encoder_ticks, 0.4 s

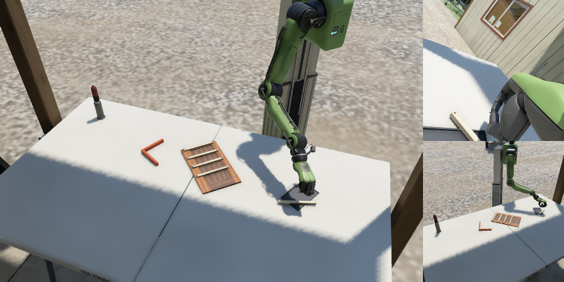R joints 1 26 75 -26 24, 524 -406 72, 26 -19 -95, 93 -22 30, 0, tips 17 39 106, 19 52 108, 7 43 69, -10 41 61. Torso joints 836. Base. Camera 1209 -1193 1197, -68 35 -65, 47 89 -1
2058,2340,2903,1754,2322,0,17,39,106,19,52,108,7,43,69,-10,41,61,836,0,0,2048

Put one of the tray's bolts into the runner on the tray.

2071,2327,2897,1753,2302,0,18,42,105,19,49,106,6,43,69,-10,41,61,836,0,0,2047
